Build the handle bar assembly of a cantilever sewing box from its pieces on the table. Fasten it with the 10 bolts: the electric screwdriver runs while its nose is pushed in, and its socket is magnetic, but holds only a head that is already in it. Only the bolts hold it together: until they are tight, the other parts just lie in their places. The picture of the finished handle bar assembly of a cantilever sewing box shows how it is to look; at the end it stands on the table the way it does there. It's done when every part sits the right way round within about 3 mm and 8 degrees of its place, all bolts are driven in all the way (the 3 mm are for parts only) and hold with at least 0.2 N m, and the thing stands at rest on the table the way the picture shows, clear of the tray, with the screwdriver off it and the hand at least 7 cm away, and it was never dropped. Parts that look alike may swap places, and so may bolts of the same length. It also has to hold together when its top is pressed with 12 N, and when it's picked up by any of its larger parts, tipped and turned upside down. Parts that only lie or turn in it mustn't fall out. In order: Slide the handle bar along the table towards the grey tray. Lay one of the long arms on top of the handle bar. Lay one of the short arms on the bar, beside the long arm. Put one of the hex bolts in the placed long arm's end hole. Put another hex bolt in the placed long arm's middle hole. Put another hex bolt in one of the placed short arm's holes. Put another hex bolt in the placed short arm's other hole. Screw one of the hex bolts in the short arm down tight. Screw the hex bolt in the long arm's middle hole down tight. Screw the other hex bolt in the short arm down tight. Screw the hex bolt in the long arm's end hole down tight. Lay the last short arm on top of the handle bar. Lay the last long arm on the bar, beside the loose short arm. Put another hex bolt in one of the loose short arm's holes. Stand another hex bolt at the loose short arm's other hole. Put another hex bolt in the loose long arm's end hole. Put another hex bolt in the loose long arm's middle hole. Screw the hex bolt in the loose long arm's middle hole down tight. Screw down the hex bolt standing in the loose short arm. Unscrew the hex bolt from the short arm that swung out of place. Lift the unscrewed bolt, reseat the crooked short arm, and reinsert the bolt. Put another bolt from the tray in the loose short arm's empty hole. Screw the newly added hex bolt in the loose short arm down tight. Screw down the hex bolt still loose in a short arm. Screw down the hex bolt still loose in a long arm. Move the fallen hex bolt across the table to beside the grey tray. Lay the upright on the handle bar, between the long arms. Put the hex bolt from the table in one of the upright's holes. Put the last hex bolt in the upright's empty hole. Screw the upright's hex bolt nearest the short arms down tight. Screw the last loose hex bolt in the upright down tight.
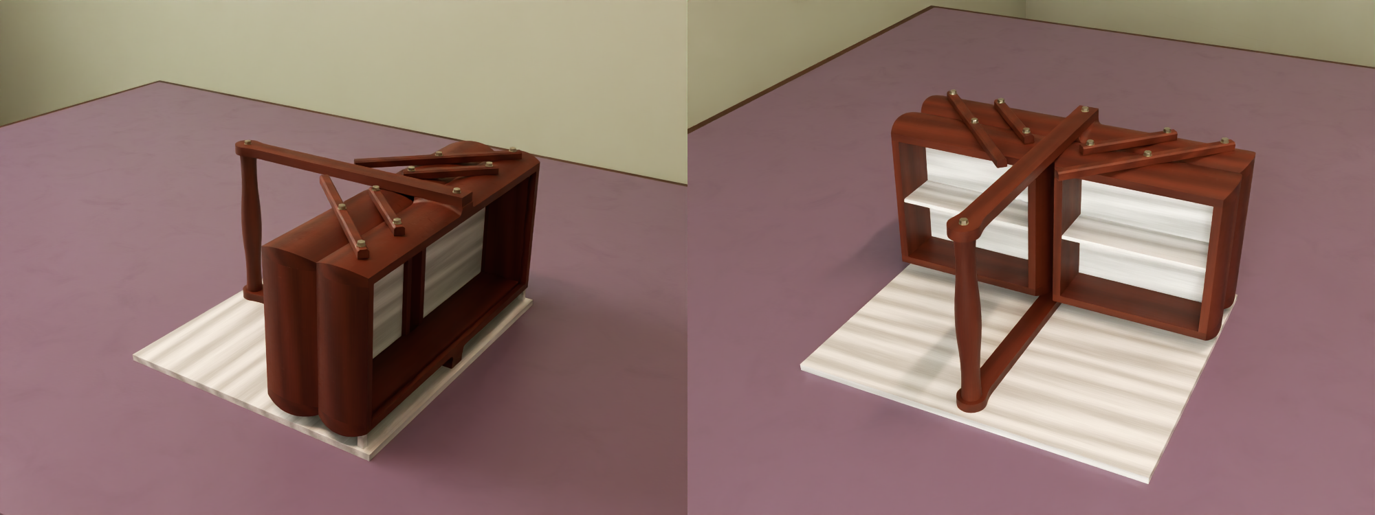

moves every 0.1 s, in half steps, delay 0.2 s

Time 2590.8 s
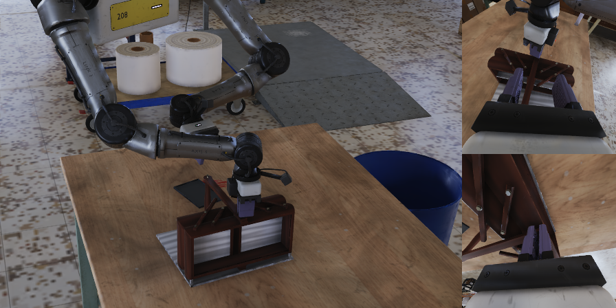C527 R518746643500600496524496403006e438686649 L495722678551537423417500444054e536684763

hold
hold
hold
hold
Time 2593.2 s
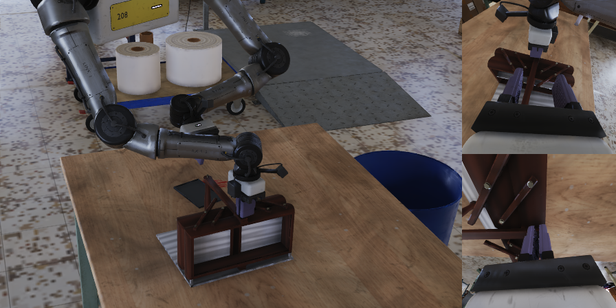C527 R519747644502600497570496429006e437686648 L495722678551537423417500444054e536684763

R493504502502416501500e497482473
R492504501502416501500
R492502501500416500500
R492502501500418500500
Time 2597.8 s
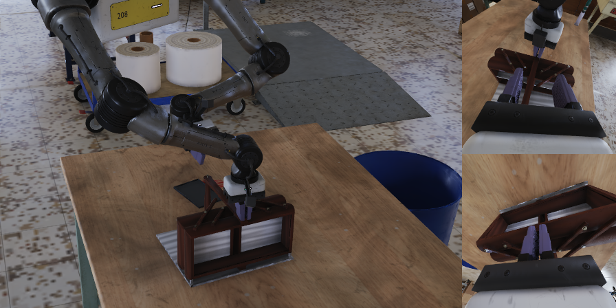C527 R515747643497600499411497455006e445662630 L496722678551537423417500444054e536684763

R502504507501416498500
R502504507500416500500
R502504507500416500500
R502504507500426500500e510490504
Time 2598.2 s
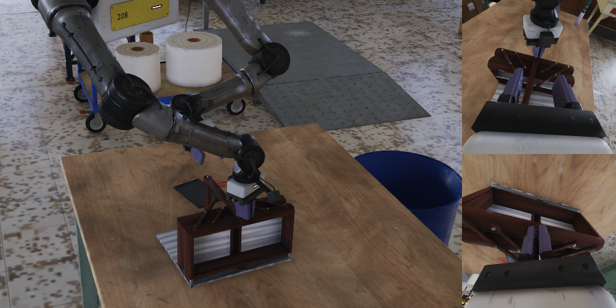C527 R516747643498600497454496411006e447661630 L496722678552537423417500444054e536685763

R500504506500450500500
R500504506500470500500
R499504504501478498500
R499504504501478498500
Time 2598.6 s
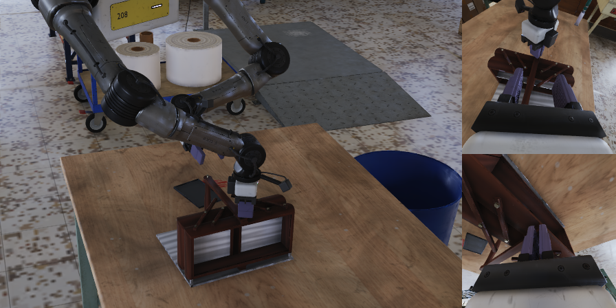C527 R517747643499600496499496400006e449659630 L496722678552537423417500444054e536684763

R500504503500478500500
R501504508500478500500e514484502
R501504508501478498500e540446500
R499504502500486500500e540444500
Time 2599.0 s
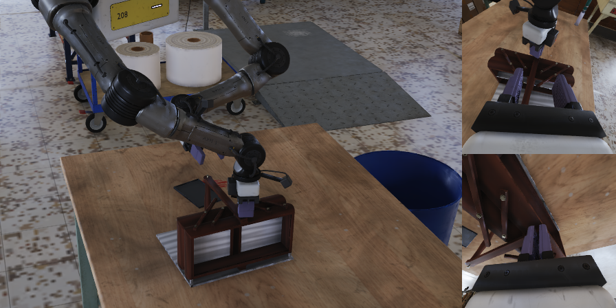C527 R518747643500600496518496402006e450657630 L495722678551537423417500444054e536684763

hold
hold
hold
hold
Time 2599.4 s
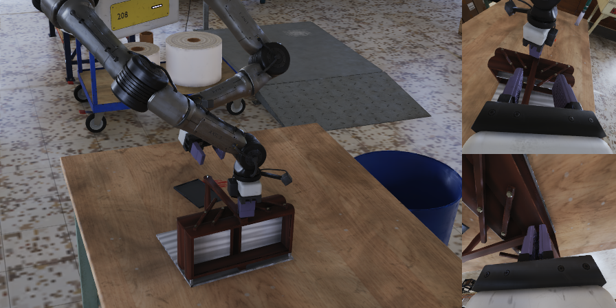C527 R518747644501600496524496403006e455650630 L496722678552537423417500444054e536684763

hold
R497502497502516501500
R497504495502550501500e498502499
R495504493500580500500
R494504492499592502500
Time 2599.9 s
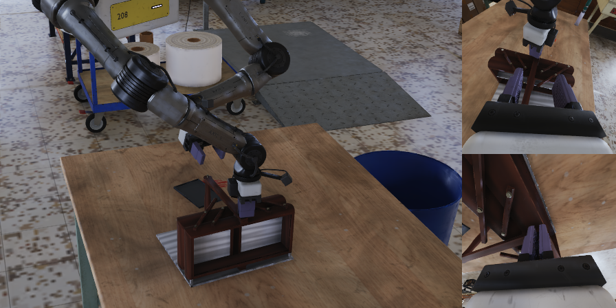C527 R518747644500600497515497401006e455650630 L496722678552537423417500444054e536685763

R494504492499594502500
R492502493499592502500e496502499
R492502493499592502500
R490502494500594503500
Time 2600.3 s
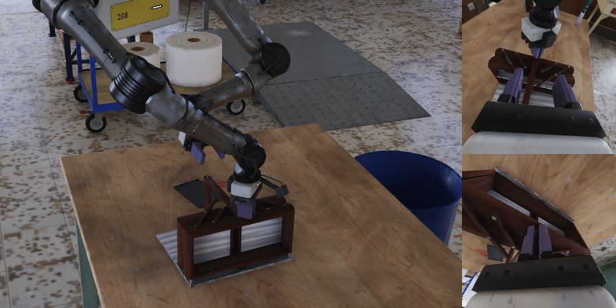C527 R517747643498600497451497413006e454651629 L496722678552537423417500444054e536684763

R488502495500594503500e493504496
R490502496499594502500
R489502498499594502500
R490502499502594501500e492504493
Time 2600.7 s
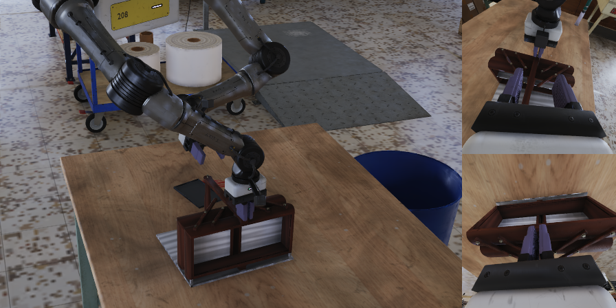C527 R516747643497600499407497464006e452651628 L496722678552537423417500444054e536684763

R490502499502578501500
R493502499499544502500
hold
hold
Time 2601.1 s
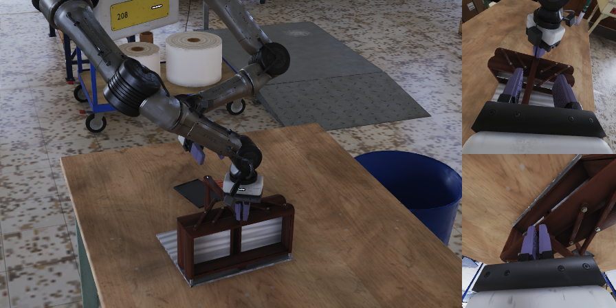C527 R515747644497600502403497525006e451652627 L496722678552537423417500444054e536685763

hold
R496502499502502501500
R494502500502532501500
R490502502499568502500
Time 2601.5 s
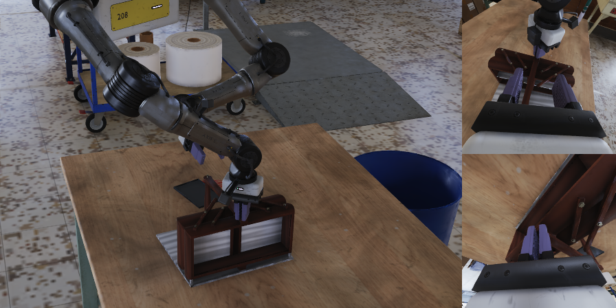C527 R515747644497600502403497526006e451652627 L496722678552537423417500444054e536685763

R490502502499588502500e494504500
R490504505500592503500
R492504503500594503500
R493504505502594501500e494510498
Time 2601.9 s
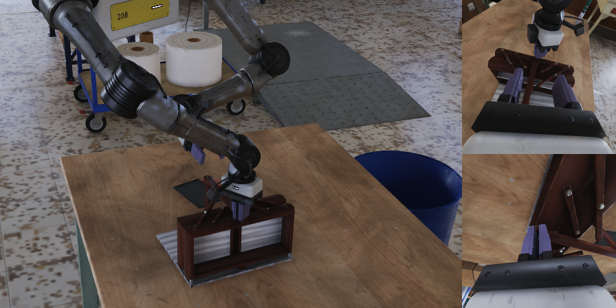C527 R515747645499600503433497574006e449653627 L496722678552537423417500444054e535684763

R493504505500594500500
R493502505499594502500
R495502506500594503500
R498502506502592501500e496512505
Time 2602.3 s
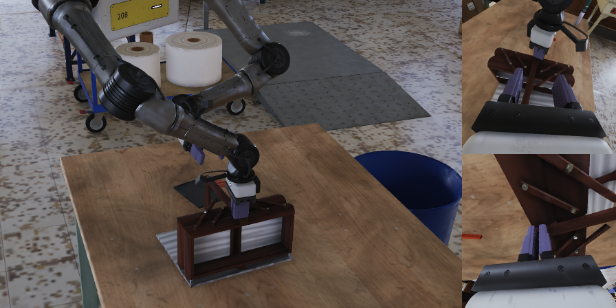C527 R516747646502600504496496600006e448655626 L496722678552537423417500444054e536684763

R498504506502594501500
R500504506500592503500
R499504504499562502500
R497504500500526500500
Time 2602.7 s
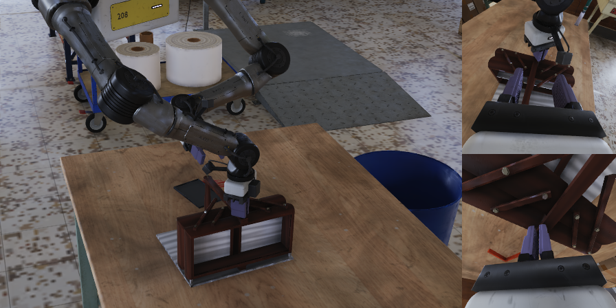C527 R517747647503600503553495585006e447658628 L496722678552537423417500444054e536684763

hold
hold
hold
R497504500500512503500e504498501
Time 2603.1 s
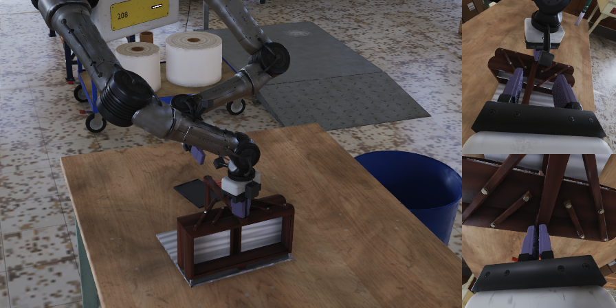C527 R517747647504600503568495573006e447658628 L496722678552537423417500444054e536684763

R499504502500548503500
R500504503499578502500
R502504501500590500500
R502504501500594500500e496512507
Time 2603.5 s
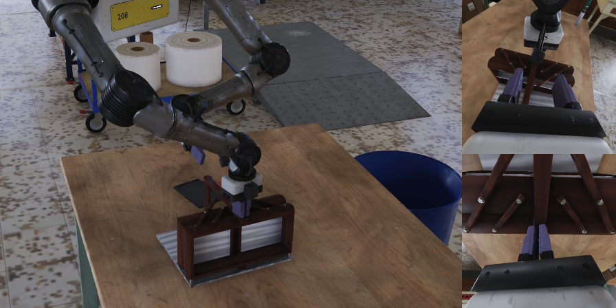C527 R518747646504600501591496541006e447659628 L496722678552537423417500444054e536685763

R503504500502594501500
R503504500502594501500
R501504498500594500500e496514507
R501504496499594502500
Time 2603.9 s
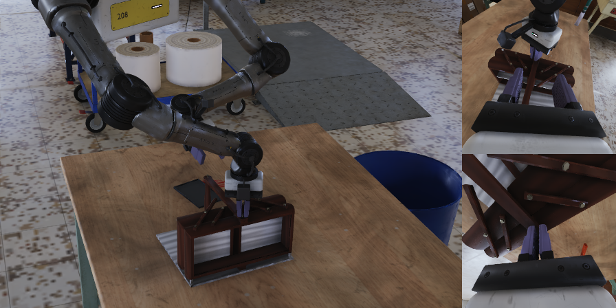C527 R519747645504600499596496474006e446662630 L496722678552537423417500444054e536684763

R501504496500594503500
R500504494500586500500
R498504496500564500500
R495504496500544500500e499504502
